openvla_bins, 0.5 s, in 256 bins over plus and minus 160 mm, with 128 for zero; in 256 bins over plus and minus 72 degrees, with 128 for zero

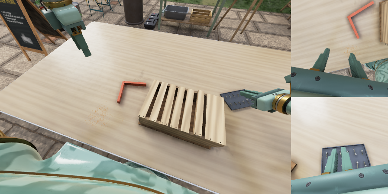R 458 -19 485, -11 -30 95, 96 -29 2, 11. L -215 -166 365, 0 55 83, 67 62 -41, 49. Base. Head 18 57. Camera 460, 0 -55 -84

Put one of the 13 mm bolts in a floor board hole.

120 155 132 136 121 143 25 128 128 128 128 128 128 113 128 128 128 128 128
